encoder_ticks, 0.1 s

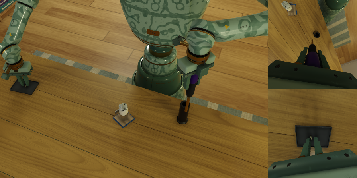R joints 68 52 -107 48 -92 60 -44, 464 -523 19, 0 0 -100, 37 -93 0, 13. L joints 100 52 -99 113 123 -102 -38, 431 232 284, 0 0 -100, -75 66 1, 35. Torso joints 385. Base. Camera 1075 285 989, -60 -25 -76, -37 93 -1
2827,2640,832,2597,1006,2728,1549,13,3188,2635,922,3334,3446,890,1613,35,385,0,0,2048

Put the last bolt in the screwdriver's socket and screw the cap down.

2817,2632,836,2583,1012,2723,1555,23,3190,2634,922,3334,3448,889,1614,25,385,0,0,2048
